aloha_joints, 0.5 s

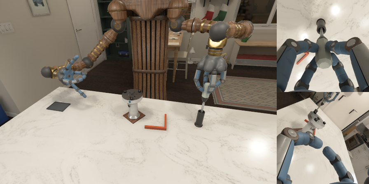R joints 79 44 -66 89 128 -93 16, 610 -347 1016, 9 99 -8, 100 -9 0, 8, tips 0 -14 163, 145 0 158, 0 14 163, -146 0 158. L joints 66 87 -83 106 87 -95 -51, 661 403 1022, 6 0 -100, 0 100 0, 27, tips 0 22 178, 20 -5 176, -7 -25 178, -25 4 178. Torso joints 289. Base. Camera 1384 189 1434, -83 -18 -53, -19 98 -5
[1.152, 1.526, -1.444, 1.852, 1.520, -1.658, -0.883, 0.14, 0.000, 0.022, 0.178, 0.020, -0.005, 0.176, -0.007, -0.025, 0.178, -0.025, 0.004, 0.178, 1.372, 0.776, -1.156, 1.557, 2.227, -1.617, 0.271, 0.04, 0.000, -0.014, 0.163, 0.145, 0.000, 0.158, 0.000, 0.014, 0.163, -0.146, 0.000, 0.158, 0.289, 0.000, 0.000, 0.000]

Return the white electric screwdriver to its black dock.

[1.162, 1.455, -1.543, 1.860, 1.422, -1.582, -0.881, 0.06, 0.001, -0.001, 0.165, -0.007, -0.002, 0.158, -0.003, 0.008, 0.158, 0.009, 0.001, 0.157, 1.372, 0.778, -1.154, 1.561, 2.230, -1.615, 0.276, 0.04, 0.000, -0.014, 0.163, 0.146, 0.000, 0.158, 0.000, 0.013, 0.163, -0.146, 0.000, 0.158, 0.286, 0.000, 0.000, 0.000]
